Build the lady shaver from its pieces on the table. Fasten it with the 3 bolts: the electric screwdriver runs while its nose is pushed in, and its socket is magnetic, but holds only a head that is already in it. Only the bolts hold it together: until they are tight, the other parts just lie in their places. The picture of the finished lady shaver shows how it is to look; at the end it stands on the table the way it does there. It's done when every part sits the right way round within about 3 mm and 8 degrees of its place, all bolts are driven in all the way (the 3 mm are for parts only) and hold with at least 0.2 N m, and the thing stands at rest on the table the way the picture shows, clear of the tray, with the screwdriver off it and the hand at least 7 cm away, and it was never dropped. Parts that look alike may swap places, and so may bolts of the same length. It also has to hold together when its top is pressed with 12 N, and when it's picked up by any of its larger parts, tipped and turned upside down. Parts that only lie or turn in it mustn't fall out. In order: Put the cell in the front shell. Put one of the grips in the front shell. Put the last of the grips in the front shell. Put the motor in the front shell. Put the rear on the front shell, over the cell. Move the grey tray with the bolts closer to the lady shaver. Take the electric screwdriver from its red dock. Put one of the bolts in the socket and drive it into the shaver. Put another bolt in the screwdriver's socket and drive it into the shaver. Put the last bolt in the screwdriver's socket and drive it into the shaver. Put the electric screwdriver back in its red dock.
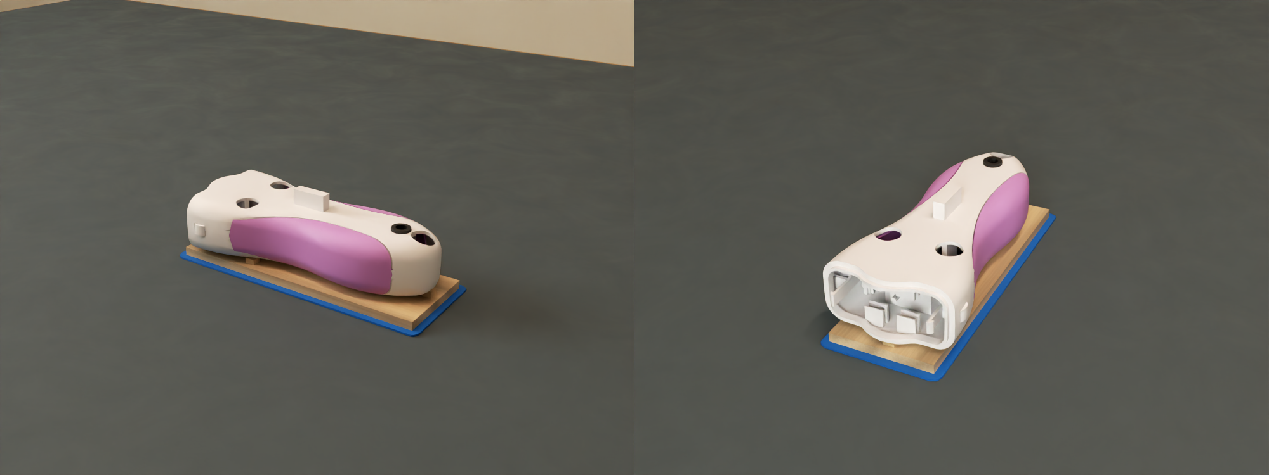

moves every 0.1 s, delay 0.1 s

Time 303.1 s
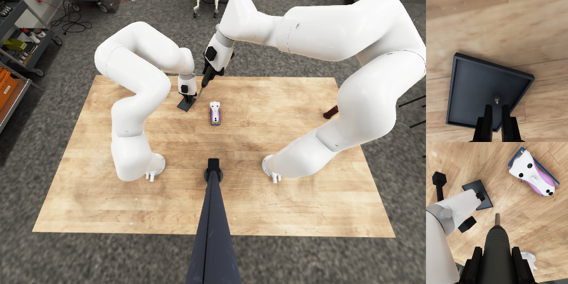C568 R495625385460592493560520422032e576554300 L461688394495596473598500481010e456570322

L501506498500500500500
L500504498
L499502499
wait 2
L500502499500500500495
L500502499500500500495
L500502499499500500495
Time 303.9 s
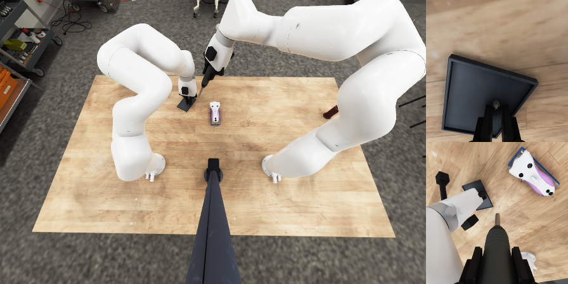C568 R495625385460592493560520422032e576554300 L461689394495596473598500481010e456570323

hold
L500502499500500500495
hold
hold
hold
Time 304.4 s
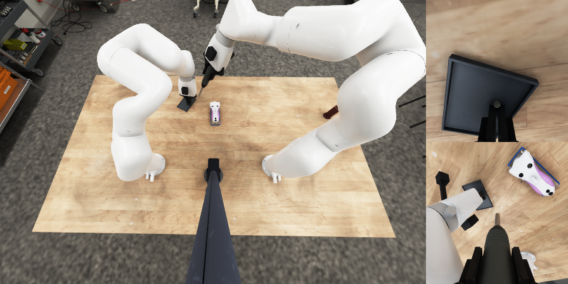C568 R495625385460592493560520422032e576554300 L461689394495596473598500481002e456570323

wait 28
L500499499
L501494499
L501488502500501499500
L501484507501503497500
L502483512502507493500
